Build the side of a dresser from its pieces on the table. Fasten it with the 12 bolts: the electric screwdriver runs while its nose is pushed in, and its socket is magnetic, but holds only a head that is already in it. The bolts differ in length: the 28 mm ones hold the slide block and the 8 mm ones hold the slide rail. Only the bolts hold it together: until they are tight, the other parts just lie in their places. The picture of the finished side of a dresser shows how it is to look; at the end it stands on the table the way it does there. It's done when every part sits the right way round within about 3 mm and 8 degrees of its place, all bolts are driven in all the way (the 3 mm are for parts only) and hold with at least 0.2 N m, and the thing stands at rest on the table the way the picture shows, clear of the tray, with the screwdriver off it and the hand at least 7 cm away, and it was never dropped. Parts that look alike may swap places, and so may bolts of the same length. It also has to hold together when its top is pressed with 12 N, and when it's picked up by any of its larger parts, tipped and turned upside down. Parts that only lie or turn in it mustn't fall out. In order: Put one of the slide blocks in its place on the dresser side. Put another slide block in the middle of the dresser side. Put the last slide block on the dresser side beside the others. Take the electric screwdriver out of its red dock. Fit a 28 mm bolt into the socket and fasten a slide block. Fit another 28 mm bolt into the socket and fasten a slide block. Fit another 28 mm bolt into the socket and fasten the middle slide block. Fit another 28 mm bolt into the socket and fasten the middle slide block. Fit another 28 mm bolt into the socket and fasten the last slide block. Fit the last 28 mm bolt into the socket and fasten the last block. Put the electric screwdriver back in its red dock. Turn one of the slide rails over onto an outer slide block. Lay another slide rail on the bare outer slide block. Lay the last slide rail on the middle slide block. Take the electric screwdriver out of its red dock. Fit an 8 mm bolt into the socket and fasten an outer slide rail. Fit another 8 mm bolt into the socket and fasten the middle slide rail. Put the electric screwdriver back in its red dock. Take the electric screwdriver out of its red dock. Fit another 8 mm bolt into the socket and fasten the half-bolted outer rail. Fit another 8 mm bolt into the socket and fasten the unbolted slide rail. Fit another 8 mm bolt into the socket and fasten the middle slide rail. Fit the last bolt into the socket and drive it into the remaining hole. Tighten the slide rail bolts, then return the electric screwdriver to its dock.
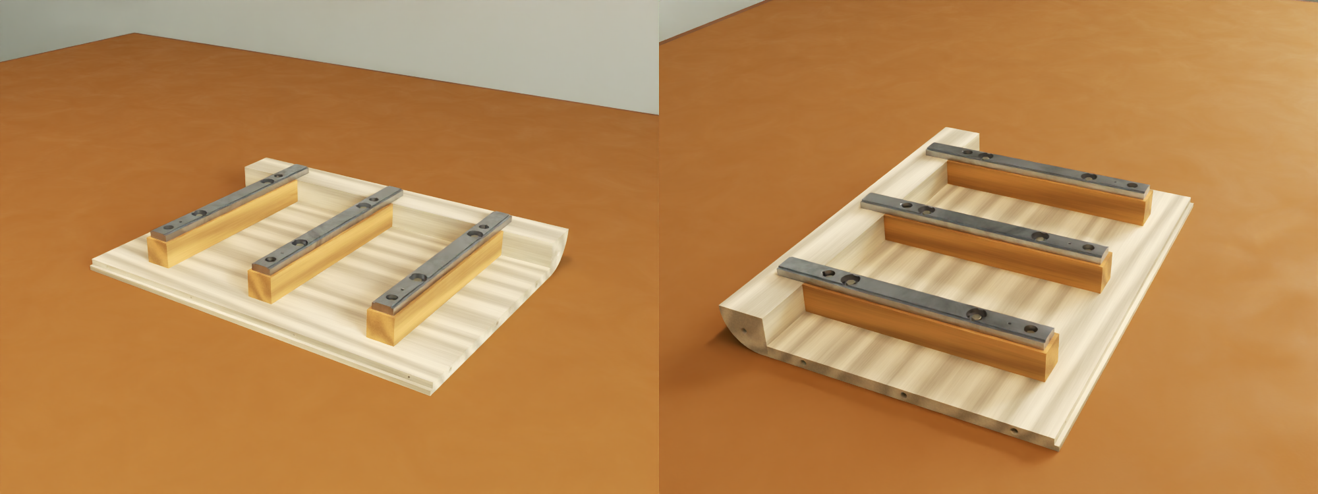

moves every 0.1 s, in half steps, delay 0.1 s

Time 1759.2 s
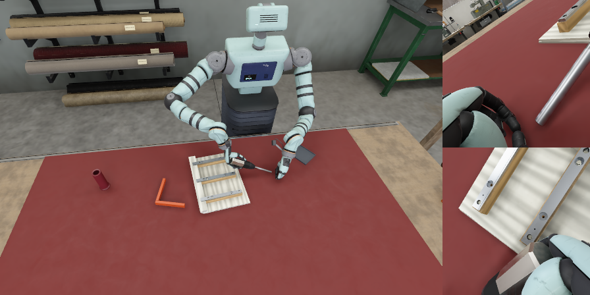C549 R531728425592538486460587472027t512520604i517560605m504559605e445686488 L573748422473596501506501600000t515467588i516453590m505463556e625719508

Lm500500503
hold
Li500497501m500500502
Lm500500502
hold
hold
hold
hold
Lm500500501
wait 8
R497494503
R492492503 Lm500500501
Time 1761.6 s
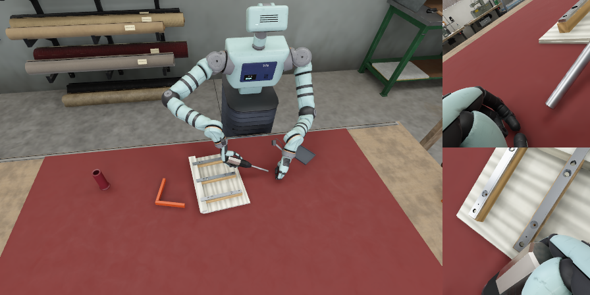C549 R525726425591537484460587472027t512520604i517560605m504559605e441683491 L573748422473596501506500600001t515470590i516450591m505464562e625719508

R462478507496504498500 L521458507
R477484507498504499500 L529448509
R491492505 L535444509
L532454508i500501499
R501496503 L524468506
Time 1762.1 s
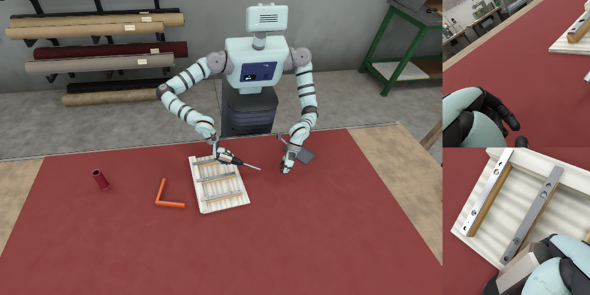C549 R516722426591536480459587471027t512520604i517560605m504559605e436679496 L579737423473596501506501600003t514472591i515449592m505464562e629717507

L513482506t500499500
hold
hold
hold
hold
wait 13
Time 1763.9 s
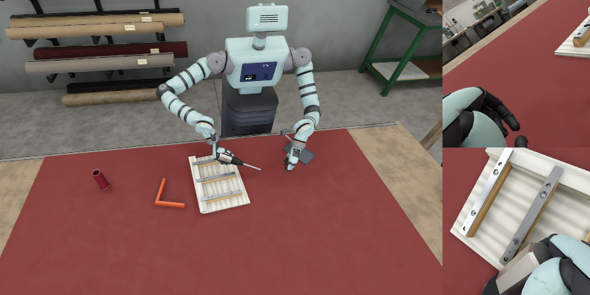C549 R516722426591536480459587472027t512520604i517560605m504559605e436679496 L582733424473596501507500600002t514471591i515450591m505464562e631717507

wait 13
Rt504521494
Rm501494498
hold
hold
hold
hold
hold
hold
hold
hold
hold
hold
Rt503521494
hold
hold
hold
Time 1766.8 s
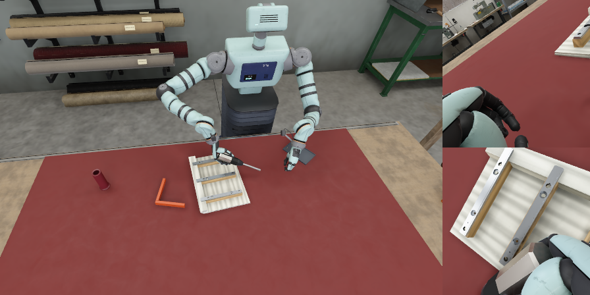C549 R516722426591536480459587472027t513520604i518560605m504559605e436679496 L582733424473596501507500600002t514471591i515450591m505464562e631717507

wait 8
Rt502521493
hold
hold
Rm500494498
Rt504521494
hold
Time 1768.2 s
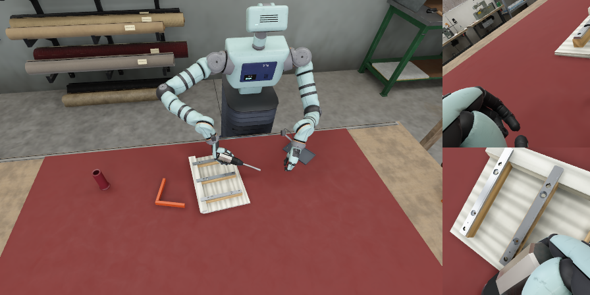C549 R516722426591536480459587472027t512520604i518560605m504559605e436679496 L582733424473596501507500600002t514471591i515450591m505464562e631717507

hold
hold
hold
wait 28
R504492502 L501494503
R509482500500494500500 L503484503500502500500
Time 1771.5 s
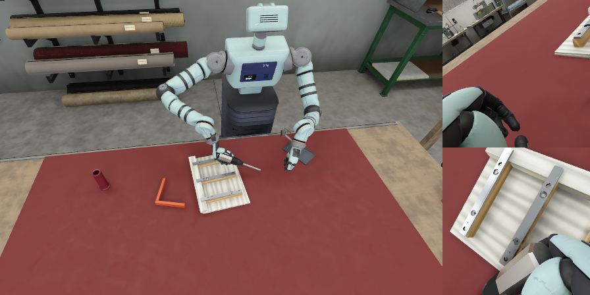C549 R516722426591536480459587472027t513520604i517560605m504559605e436679496 L582733424473596501507500600002t514471591i515450591m505464562e631717507

R519470497500488500500 L505476504500504500500
R533460495498480499500t503521493 L507474508500512500500
R545458492498474499500 L508474510500520500500
R553472493500468500500 L511482514497528501500
R555494494500466500500 L512492517497532501500
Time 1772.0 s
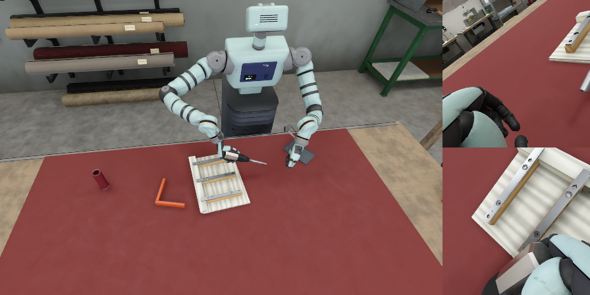C549 R524715424593536496465587465027t513520604i517560605m504559605e440678491 L583728425474596504518501598002t514471591i515450591m505464562e633714506

R553518493498470499500 L511496518499534502500
R547532493499474497500 L511498518499536502500e511498500
R533530495500482500500 L511498518499536502500
R518520499500490500500 L511496518499536502500
R507506503498494499500 L511494518499536502500
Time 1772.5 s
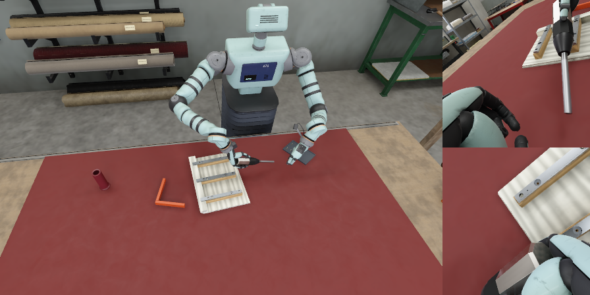C549 R536721422591536519475587458027t513520604i517560605m504559605e452685482 L586728430475596511549502587002t514471591i515450591m505464562e638713507

L511498518500534500500
L511498518500534500500
R499496502500502500500 L514498517499536502500
L512496517499536502500
L511496518499534502500
